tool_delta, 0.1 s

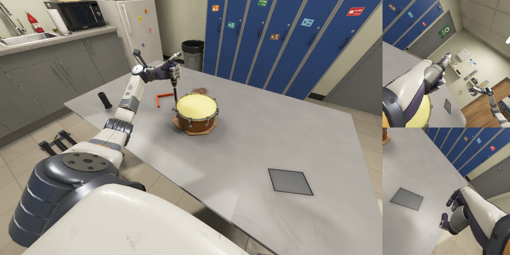R 512 297 94, 1 100 1, 30 -1 95, 10, tips 18 29 107, 18 65 107, 7 43 74, -10 40 66, -21 39 60. L -49 250 559, 67 -8 -73, -72 15 -68, 0, tips 66 -95 80, 21 -35 66, 5 -32 62, -11 -31 63, -27 -37 69. Base. Head 32 48. Camera 559, 0 74 67, 100 0 0

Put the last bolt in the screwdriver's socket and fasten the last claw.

R500500500500500500501t500500500i500500499m500500500r500500500l501500499 L493501499500500500500t499499500i500499497m500497495r500496495l500499498 B500500500
